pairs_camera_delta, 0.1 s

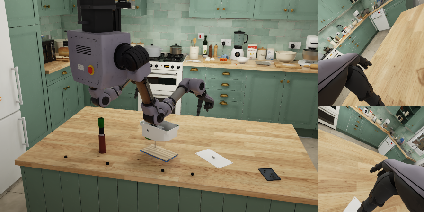R 274 38 1858, -1 94 33, 69 -23 69, 69, tips 15 -11 123, 26 103 125, 5 44 75, -11 40 66, -27 38 59. L -127 -77 2183, -1 94 33, -68 24 -69, 96, tips 15 12 123, 26 -105 124, 5 -106 125, -16 -106 122, -40 -102 103. Base. Camera 901, 1 -94 -33

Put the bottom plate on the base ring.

R: position x=+8 y=+32 z=-7 rotation rx=+0.4 ry=+3.7 rz=+0.9 grip=-14 thumb thumb_x=+0 thumb_y=+11 thumb_z=+1 index index_x=-1 index_y=-10 index_z=+0 middle middle_x=+0 middle_y=+0 middle_z=+1 ring ring_x=+0 ring_y=+0 ring_z=+1 little little_x=+0 little_y=+0 little_z=+0 | L: position x=+0 y=+0 z=+0 | base forward=+0 left=+0 turn_left=+0.0
